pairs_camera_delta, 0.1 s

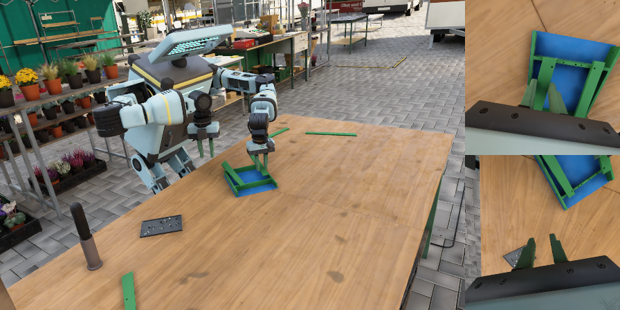R -97 -3 1289, 9 91 41, 99 -4 -13, 29. L 126 52 1458, 9 91 41, -98 16 -15, 24. Base. Camera 1484, -9 -91 -41

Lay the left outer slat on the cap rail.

R: position x=+0 y=+0 z=+0 | L: position x=+0 y=+2 z=+1 grip=-24 | base forward=+0 left=+0 turn_left=+0.0
